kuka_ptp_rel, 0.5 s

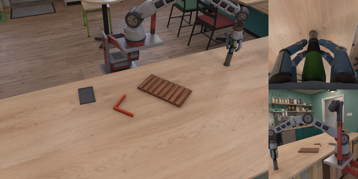R joints -49 52 63 2 64 -122, 774 550 139, 0 5 -100, -98 18 1, 30, tips 19 -23 146, 18 23 146, -18 23 146, -18 -22 146. Torso joints 355. Base. Camera 1755 -598 928, -70 28 -66, 38 93 0

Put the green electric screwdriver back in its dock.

GRIP(62.2)
SET_thumb({thumb_x -0.3, thumb_y -8.9, thumb_z 0.3})
SET_index({index_x 0.0, index_y 7.7, index_z 0.2})
SET_middle({middle_x 0.0, middle_y 7.5, middle_z 0.5})
SET_ring({ring_x 0.0, ring_y -8.4, ring_z 0.7})
